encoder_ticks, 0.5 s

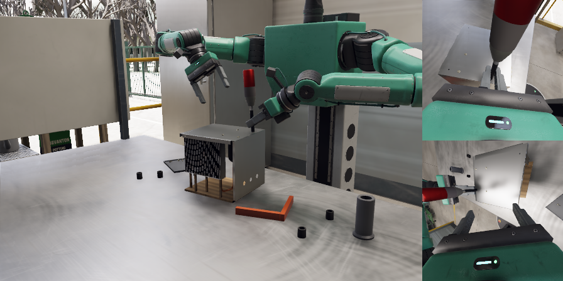R joints 99 46 -93 116 -70 57 45, 509 -63 297, 1 58 -81, 37 -76 -54, 90. L joints 64 60 -74 124 -86 38 158, 504 101 215, 20 -80 -56, -97 -25 0, 10. Torso joints 616. Camera 1343 864 438, -64 -73 -24, -75 67 -3
3173,2575,995,3370,1254,2699,2555,90,2777,2726,1209,3457,1071,2482,3842,10,616

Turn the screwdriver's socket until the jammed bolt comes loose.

3174,2576,995,3372,1253,2699,2557,90,2775,2724,1210,3456,1067,2474,3849,24,616
